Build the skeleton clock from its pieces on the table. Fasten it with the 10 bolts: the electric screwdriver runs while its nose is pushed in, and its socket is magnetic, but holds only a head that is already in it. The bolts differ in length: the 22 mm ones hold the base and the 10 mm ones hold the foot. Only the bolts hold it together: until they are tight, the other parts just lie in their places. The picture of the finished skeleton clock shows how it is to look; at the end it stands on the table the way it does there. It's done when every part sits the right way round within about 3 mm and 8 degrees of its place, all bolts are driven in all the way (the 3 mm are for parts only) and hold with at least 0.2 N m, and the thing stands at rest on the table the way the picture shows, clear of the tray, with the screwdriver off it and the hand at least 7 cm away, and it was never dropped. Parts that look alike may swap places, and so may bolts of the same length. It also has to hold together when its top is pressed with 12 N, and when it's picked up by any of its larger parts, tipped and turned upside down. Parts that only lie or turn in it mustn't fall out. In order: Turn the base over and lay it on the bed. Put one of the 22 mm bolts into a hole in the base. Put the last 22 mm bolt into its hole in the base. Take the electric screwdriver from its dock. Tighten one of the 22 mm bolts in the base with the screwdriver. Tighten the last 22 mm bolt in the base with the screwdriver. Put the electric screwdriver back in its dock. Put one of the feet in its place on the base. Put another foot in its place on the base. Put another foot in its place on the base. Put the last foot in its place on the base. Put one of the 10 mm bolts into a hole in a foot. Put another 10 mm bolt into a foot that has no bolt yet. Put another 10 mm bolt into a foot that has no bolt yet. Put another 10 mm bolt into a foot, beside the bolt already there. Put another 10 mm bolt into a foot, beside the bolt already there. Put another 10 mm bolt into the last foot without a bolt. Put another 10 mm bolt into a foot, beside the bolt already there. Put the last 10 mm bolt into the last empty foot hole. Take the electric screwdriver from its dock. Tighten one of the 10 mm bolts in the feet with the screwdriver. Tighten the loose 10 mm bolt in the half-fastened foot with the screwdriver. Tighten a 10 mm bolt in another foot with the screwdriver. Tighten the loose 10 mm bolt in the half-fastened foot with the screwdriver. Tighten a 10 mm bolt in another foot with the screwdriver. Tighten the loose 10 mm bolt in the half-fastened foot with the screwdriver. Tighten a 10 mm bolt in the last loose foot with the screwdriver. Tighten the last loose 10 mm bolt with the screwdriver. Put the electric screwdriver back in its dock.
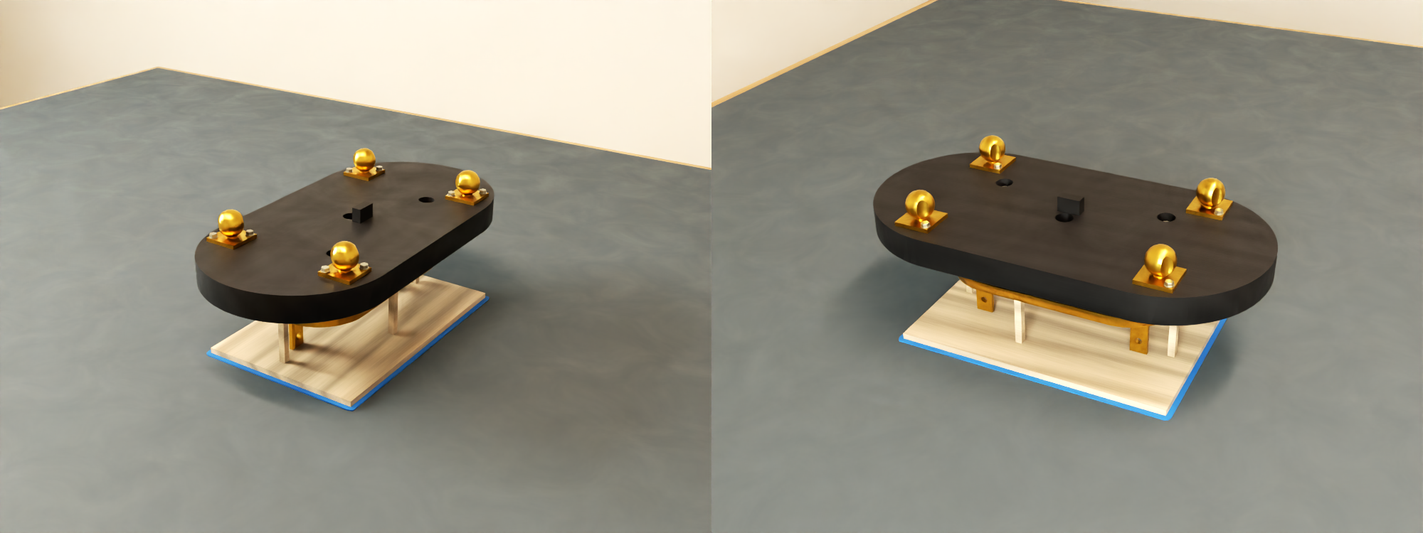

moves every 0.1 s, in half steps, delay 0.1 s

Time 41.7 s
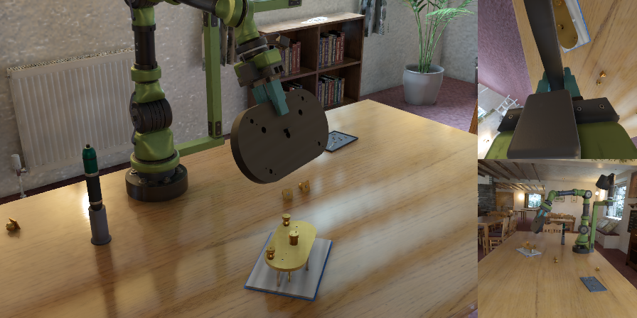C524 R519605531537588469431548554027e442548600

R498534466474490468500
R499530472479492474500
R499528476481490477500
R500528480484490481500
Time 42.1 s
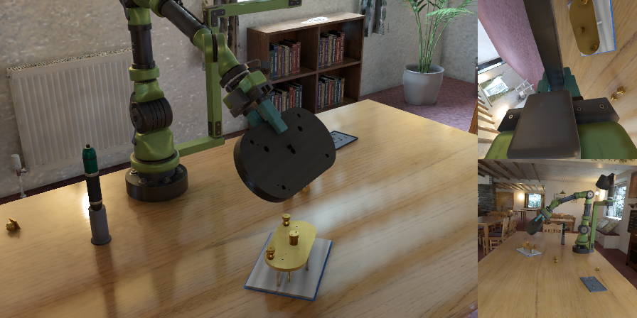C524 R519613524559570460442571539027e438548604

R501524484487494484500
R501522485491494485500
R499522486491494485500
R500522488491494485500
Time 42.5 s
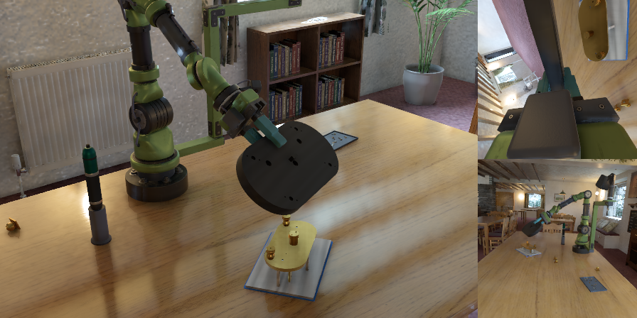C524 R519619520569559458449580530027e437548599

R500524488491496485500
R499528484488494480500
R498534480485490474500
R495538476483490473500
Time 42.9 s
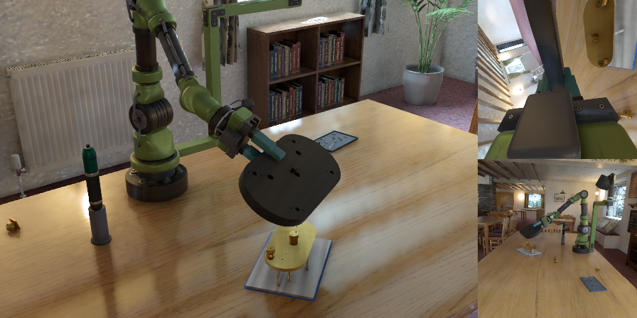C524 R518626517578547458459588522027e443548594

R497548476482490471500e569528405
R497558476483486467500e563548370
R494562479485486466500
R493562485486486468500e537584363
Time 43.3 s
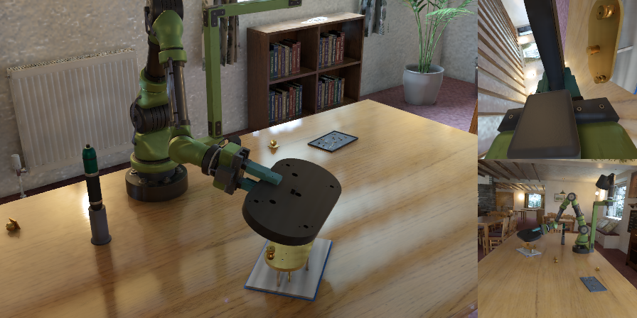C524 R518638512590523463479597508028e458554572

R493556487488490472500
R494548489494494477500
R497536496497496484500
R498524498
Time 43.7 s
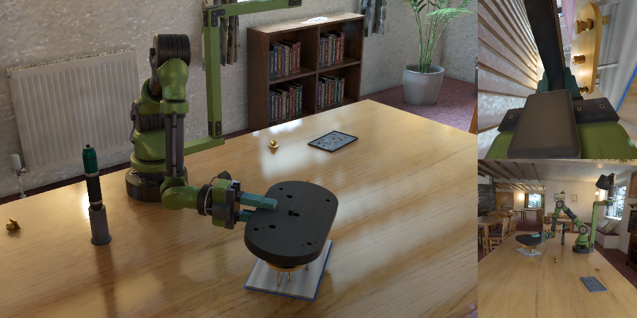C524 R517651510595503469497600500028e463572547

R500512500499500496500
R502506500499500496500
R502502500
hold
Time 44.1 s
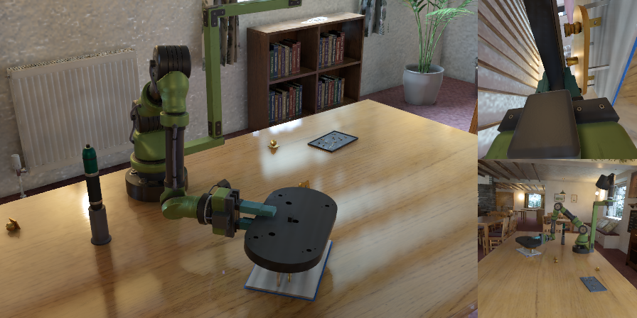C524 R517654510595501469499600500028e464577542

R500498500499500496500
hold
hold
hold
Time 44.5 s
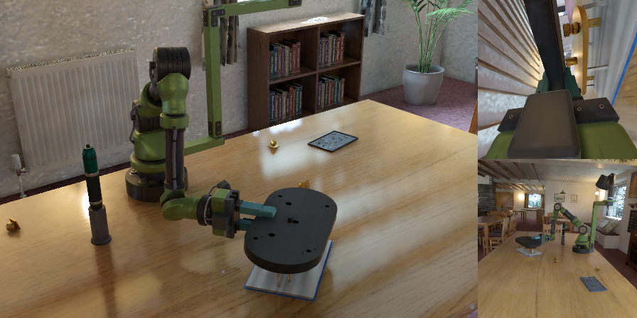C524 R517654510595501469499600500028e464577542

hold
hold
hold
hold
hold
hold
hold
R500496500
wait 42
R500498500497500496500
R500500500497498494500
R498500498498498492500
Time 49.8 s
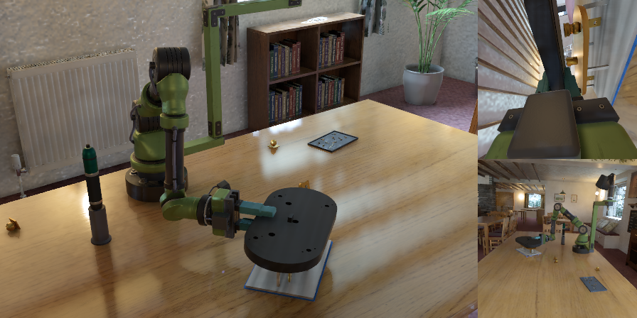C524 R516654510595500470500600499028e463577542

R495502497498500490500
R496504499498500490500
R498504500496498491500
R500504500
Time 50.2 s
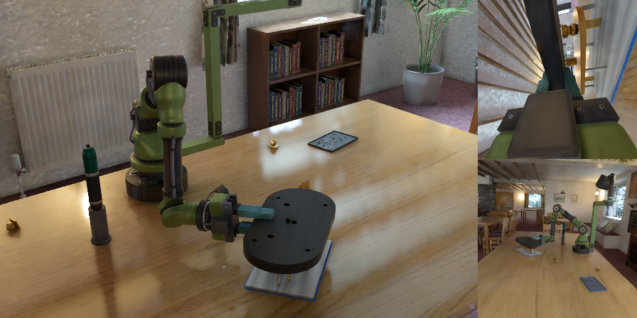C524 R516655510595494471505600498028e462581538

R500502498499500496500
R500502500
hold
R500500500
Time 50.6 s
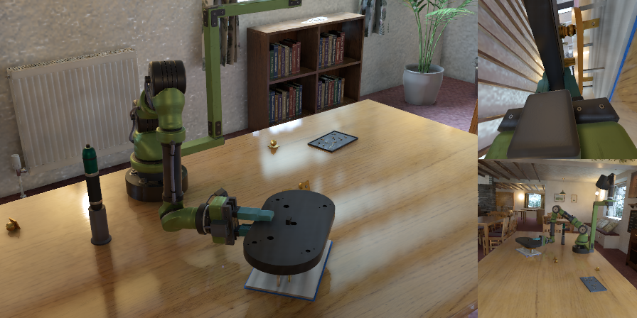C524 R516656510595493471507600498028e461583537

hold
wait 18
R500500500500500500515
hold
hold
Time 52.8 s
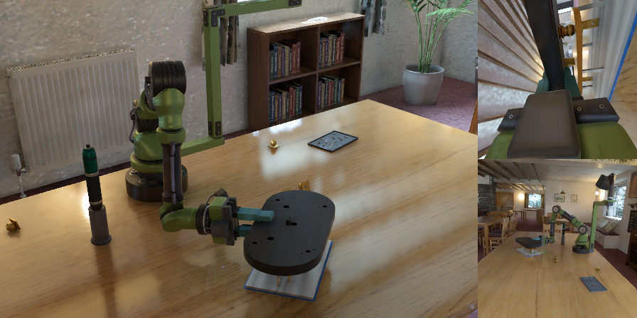C524 R516657510596493471507600498028e461583537

hold
hold
hold
R498500500
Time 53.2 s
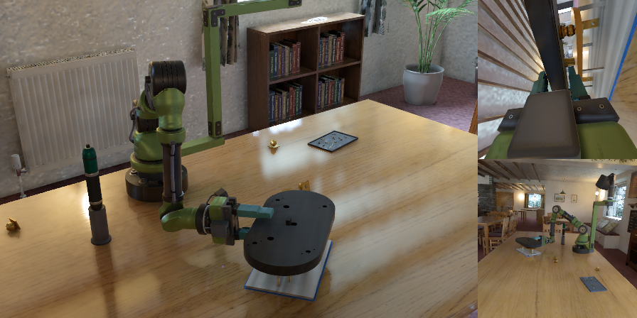C524 R516656510595493471507600498043e461583536

R493500503
R483502505
R469502510
R458500516
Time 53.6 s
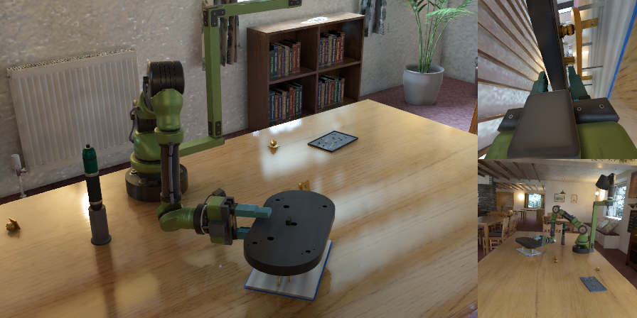C524 R514657510595493471507600498043e460583536

R452498517
R456500515
R467500508
R479500506
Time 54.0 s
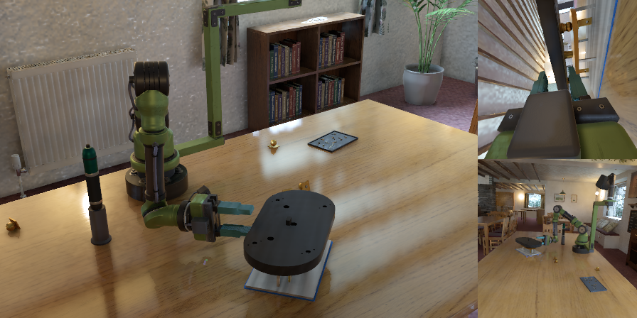C524 R504656514595493471507600498043e453583535

hold
hold
hold
hold
hold
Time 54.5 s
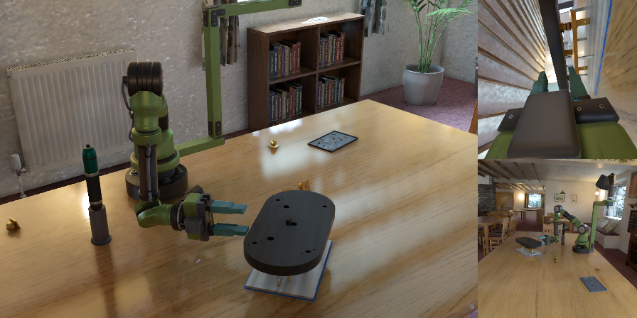C524 R502656514596493471507600498043e450583534

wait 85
R500498500
R500494500
R500488500
R498484500
R498478500
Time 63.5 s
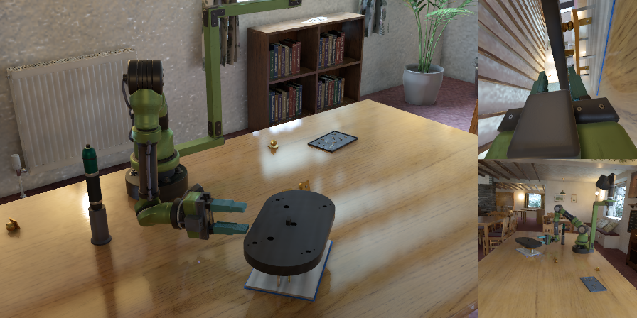C524 R502655514596493471507600498043e450582535

R502474500
R506470501
R513468506504498501487
R527464511509496502500
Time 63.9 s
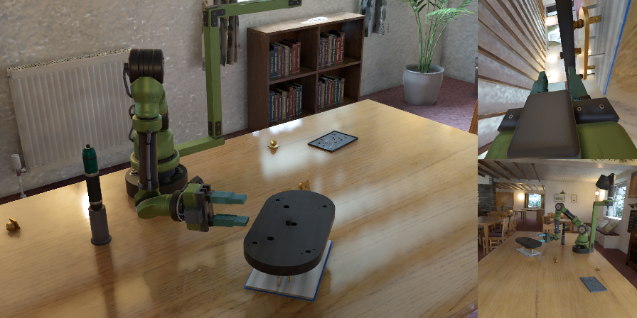C524 R502650515595493471507600498043e451576539

R540460517511494504500
R554458526515492505500
R565458532520490506500
R575458539524490508500
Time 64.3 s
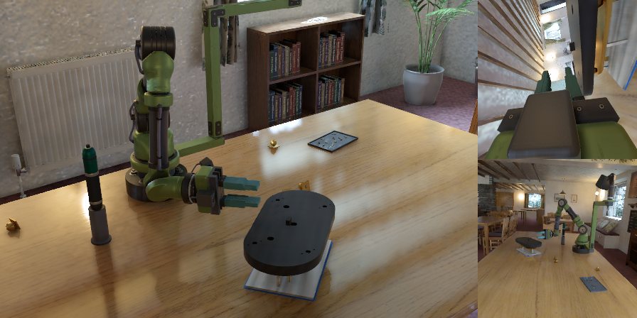C524 R510641518597498475503600507030e457566551

R580460546526490509500
R584466553525488512500
R583474559525488512500
R579480562525488512500
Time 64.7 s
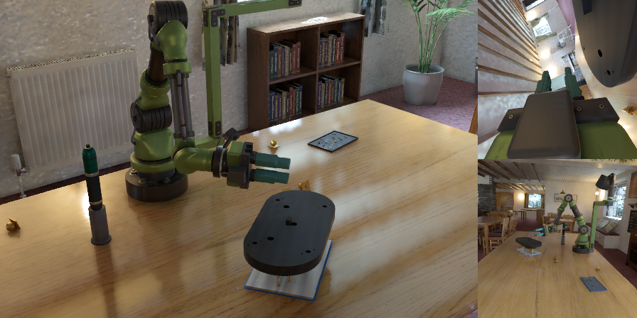C524 R528633528598510484494597525030e461556568

R574486567525488512500
R571494572525488514500
R570498576525488514500
R562500580523488514500
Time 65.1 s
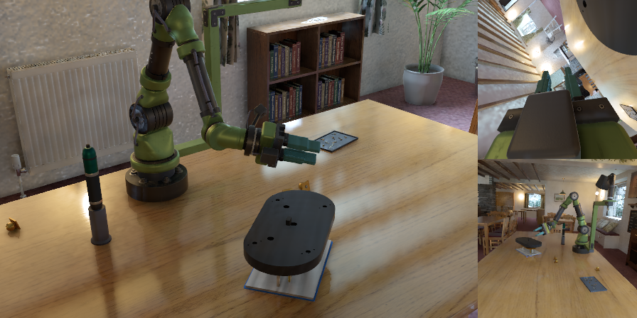C524 R544630543598521495483589541030e461553579

R556504581523488514500
R553506586523488514500
R553506587521488514500
R550508590521488516500
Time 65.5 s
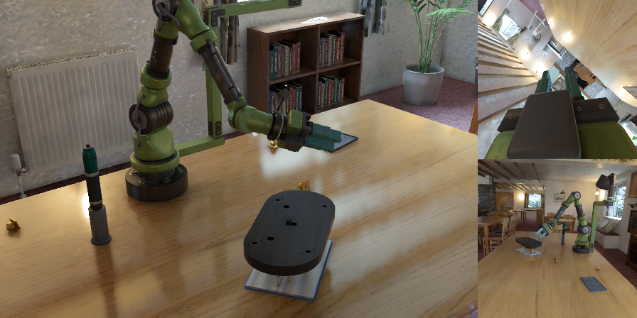C524 R557630561595531508469578554030e462552583

R546512593521490516500
R540516594519490517500
R536518593519488515500
R530520594519488515500
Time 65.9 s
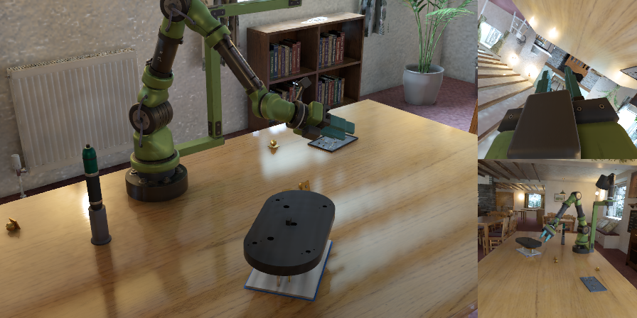C524 R568633581589540521456564562030e466553586

R527524597518490517500
R524528601518490517500
R518532603517490515500
R511534600517490515500
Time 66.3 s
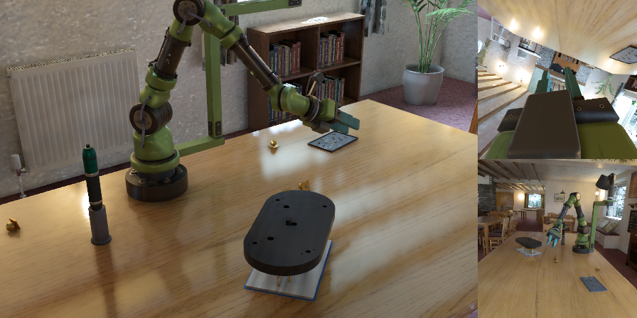C524 R574638603581547534443549566030e473555587

R509536598516490517500
R508538596516490517500
R506540595515490515500
R500544594513490516500
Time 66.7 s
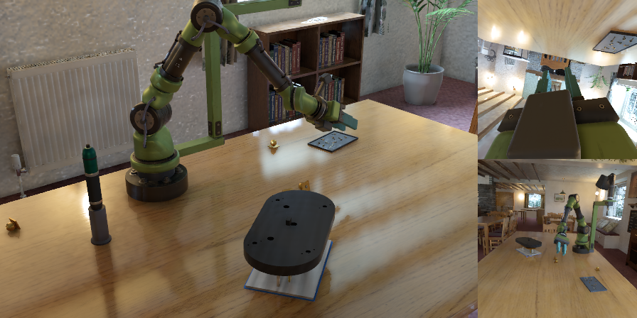C524 R576646625572552546433533567030e482560589

R496546594513490516500
R495548593513490516500
R493552589511492516500
R490552583511492514500
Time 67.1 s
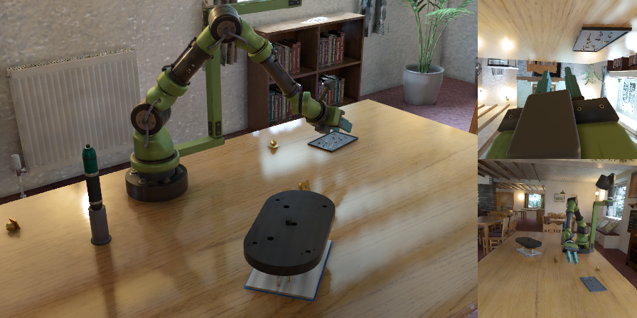C524 R576656646562555557425518564030e492567592

R488550576510492512500
R487542561508494511500
R487534549506496509500
R490524532505496507500
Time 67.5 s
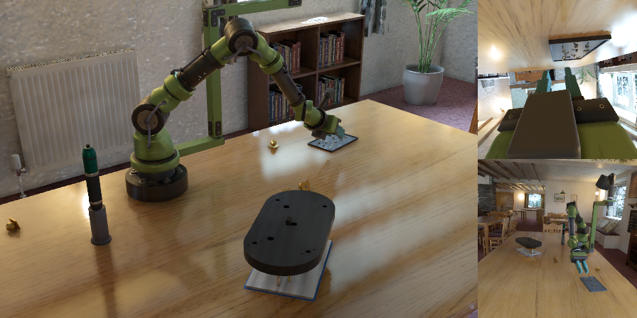C524 R574667662553556564421505561030e501576597

R494514520
R497508507
hold
hold
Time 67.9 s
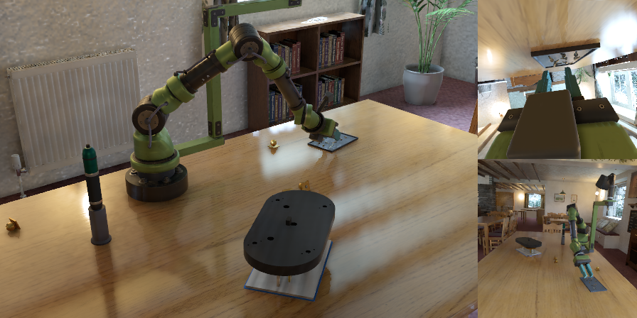C524 R572671667550556566420501559030e503579599

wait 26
R500500500500500500481
hold
hold
hold
hold
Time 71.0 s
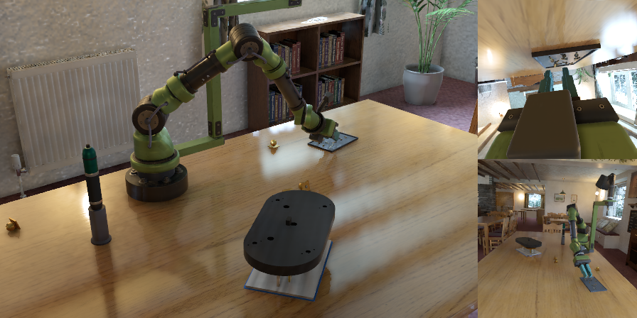C524 R572671667550556566420501559014e503579599

hold
R502502500
R502504500500498502500
R504510499
R506514499
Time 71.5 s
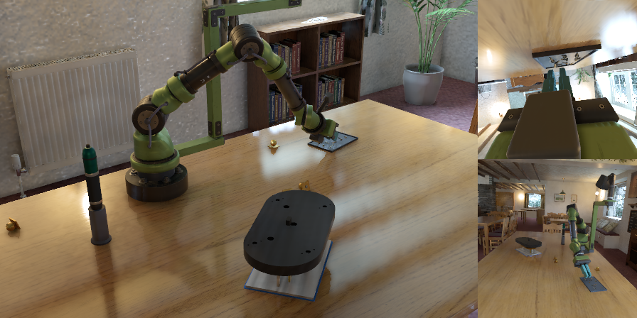C524 R572671667549556567419501559011e504580598

R506516499500498500500
R504514499
R502510500
R500506500
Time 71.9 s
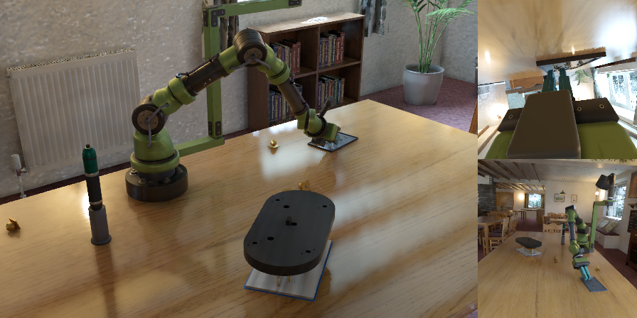C524 R573675667548556567419501558011e506583597

hold
hold
R500500500500500500489
hold
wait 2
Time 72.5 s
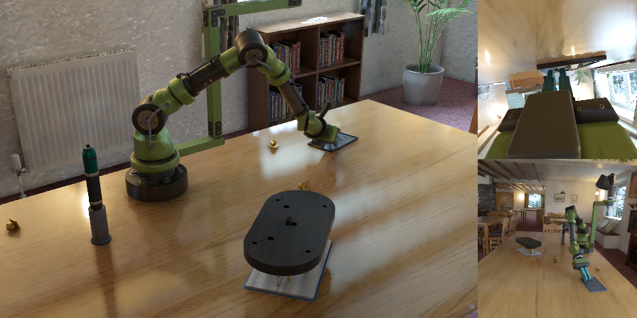C524 R573675667548556567418501558011e506583598

hold
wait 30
R500498500
R500496498
R499490496
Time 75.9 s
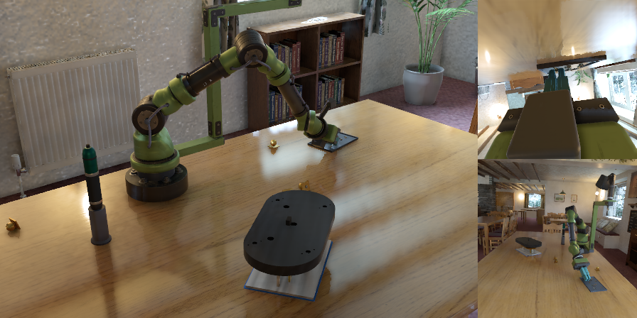C524 R573675667548556567419501558006e506583598

R499484494
R495480483500498500500
R490476467
R484470450500496502500
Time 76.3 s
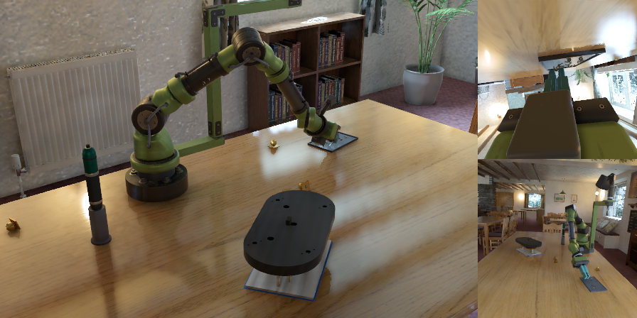C524 R573672665548556567418501558006e505581595

R479468433
R474470419500496500500
R471472412500494500500
R470474406500492500500
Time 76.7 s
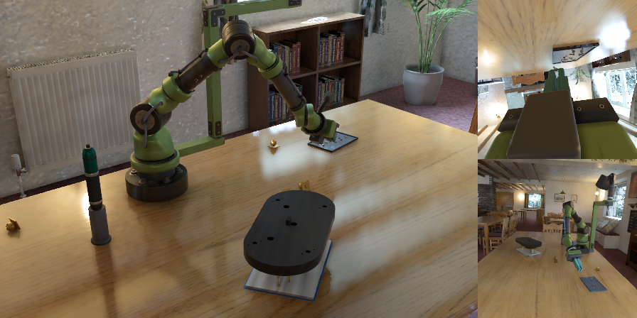C524 R569665651546557568417501556006e498574586

R471474404500492500500
R474474405502494500500
R474474405500494500500
R474476405500494500500
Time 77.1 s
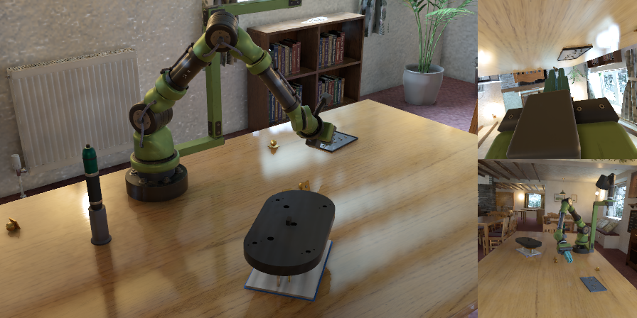C524 R562659630543556570414501552006e489568577

R473478403500494500500
R471478404500492500500
R471476402500492500500
R471478402500494500500
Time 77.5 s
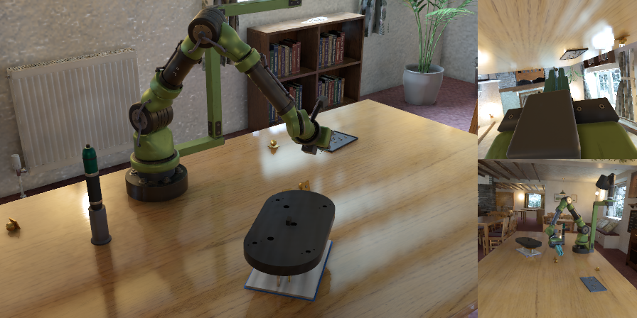C524 R556654609540557572412501548006e481564572

R469482402500494500500
R469484402502494500500
R471486402502494500500
R471488402500494500500
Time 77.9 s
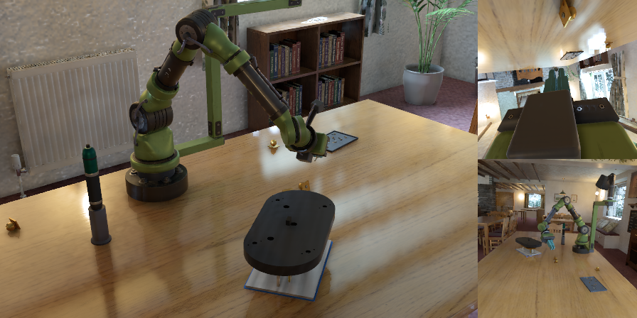C524 R549650587537556574410501544006e475564565

R469488402500492500500
R471490404500492500500
R473492403500494500500
R473494403500494500500
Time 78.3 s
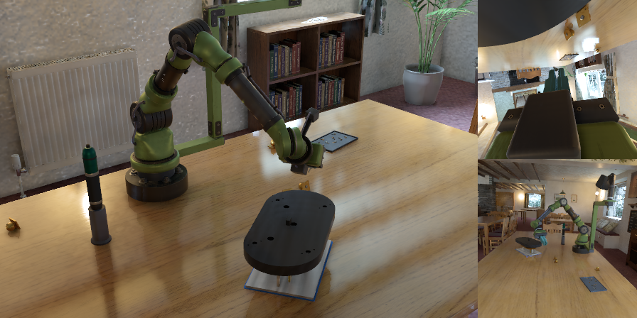C524 R542647565532556576408501539006e473568557

R474494405500494500500
R475498411500494500500
R476504419500496500500
R479508433500496500500
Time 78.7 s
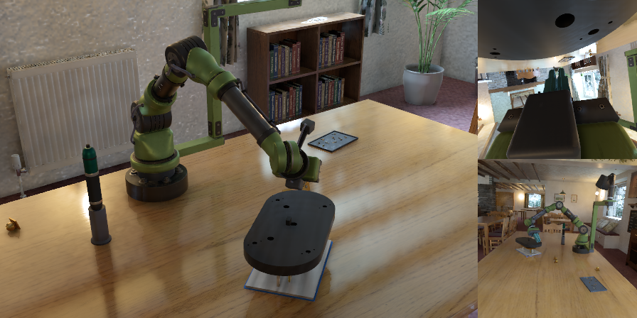C524 R536646544529556577406501535006e471576547

R482512448
R488516468500498500500
R495516483
R498514492
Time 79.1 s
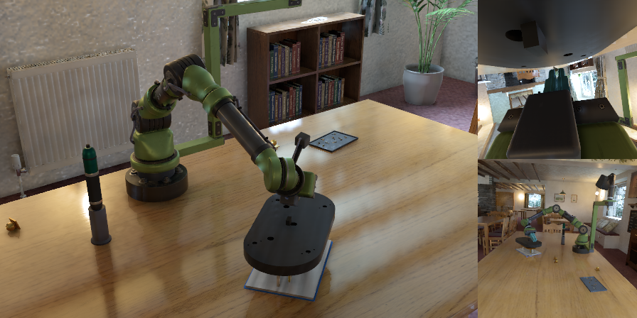C524 R532649532527556578405500533006e471583540

R498510498
R498506502
R500504502500500500515
R500502500500500500507
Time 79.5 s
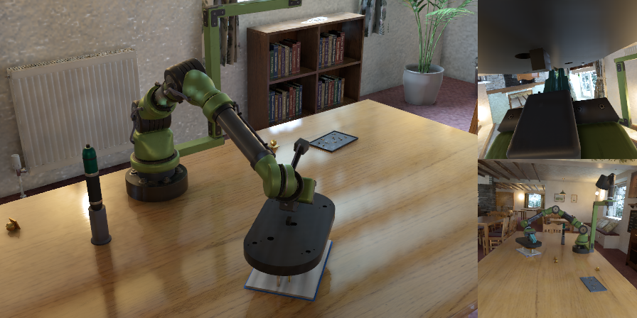C524 R532651531527556578405501532006e471585540

hold
hold
hold
hold
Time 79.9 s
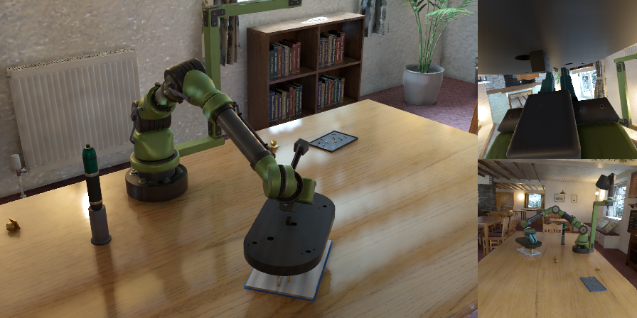C524 R532651531527556578405501532021e471585540

hold
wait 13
R498498500
R498494502500498500500
R497490505496494501500
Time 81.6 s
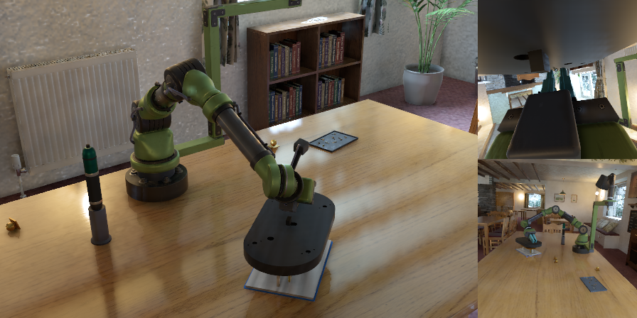C524 R532651531527556578405501532013e471585540

R494486509494488501517
R487484517490480502500
R482482522484470503500
R475482527481460506500
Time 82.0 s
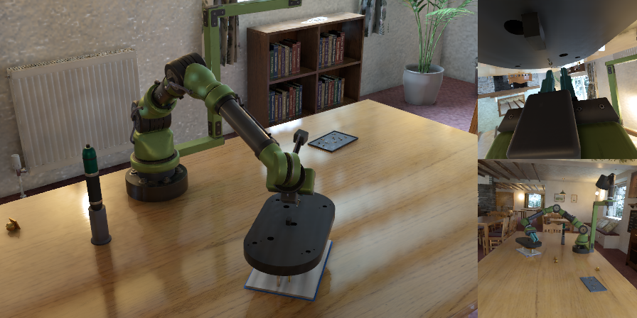C524 R530648534517561577402501521023e471582542

R467482529479452506500
R464484525479448506500
R463488519481446506500
R464492513483444505500
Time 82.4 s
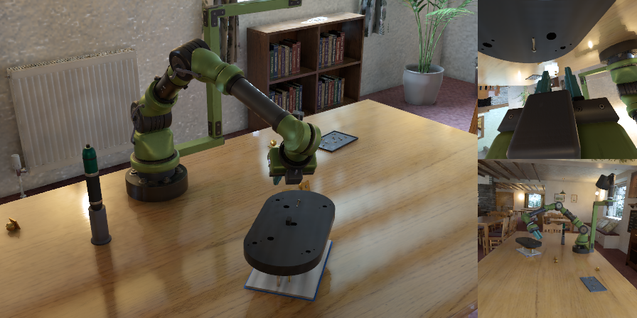C524 R522644540487573567401497484030e474576548

R463492509483442507500
R464492505485442509500
R469494500487442509500
R472496493489442508500
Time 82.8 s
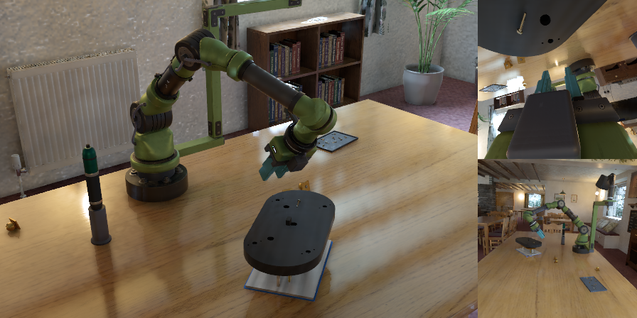C524 R515642541458579545418488445030e476572554

R475496488489444508500
R479494486492444510500
R482494483494442511500
R488492480494442513500
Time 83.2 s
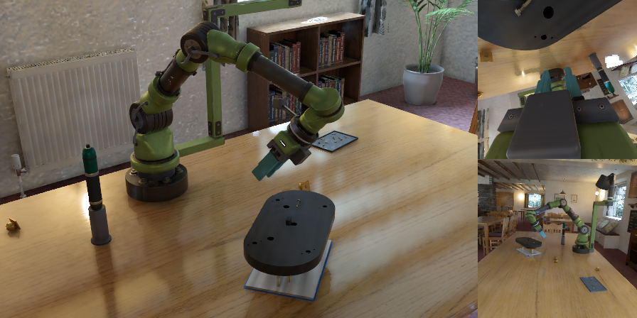C524 R510641538439577517450479416030e479570560

R494492477495444515500
R498492478495444515500
R502490477495444517500
R510490478498444519500
